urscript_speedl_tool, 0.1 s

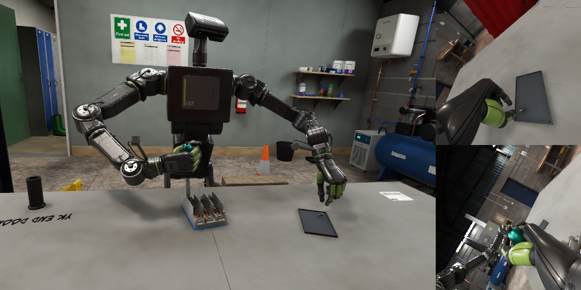R -48 226 831, 57 -27 78, 80 -4 -60, 0, tips 35 64 103, 20 38 68, 6 37 68, -9 33 63, -22 31 61. L 385 380 800, 0 100 -1, -31 1 95, 2, tips 15 -34 124, 16 -60 126, 6 -44 74, -10 -40 66, -21 -39 60. Base. Camera 441, 2 25 97, 100 -6 0

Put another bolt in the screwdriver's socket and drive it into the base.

speedl(in_tool([-0.004, -0.001, 0.005, 0.00, 0.00, 0.00]), a=5) # right
rq_move(255) # right
set_thumb([0.000, 0.000, 0.000]) # right
set_index([0.000, 0.000, 0.000]) # right
set_middle([0.000, 0.000, 0.000]) # right
set_ring([0.000, 0.000, 0.000]) # right
set_little([0.000, 0.000, 0.000]) # right
speedl(in_tool([0.000, 0.000, 0.000, 0.00, 0.00, 0.00]), a=5) # left
rq_move(248) # left
set_thumb([0.000, 0.000, 0.000]) # left
set_index([0.000, 0.000, 0.000]) # left
set_middle([0.000, 0.000, 0.000]) # left
set_ring([0.000, 0.000, 0.000]) # left
set_little([0.000, 0.000, 0.000]) # left
set_base([0.000, 0.000, 0.00])
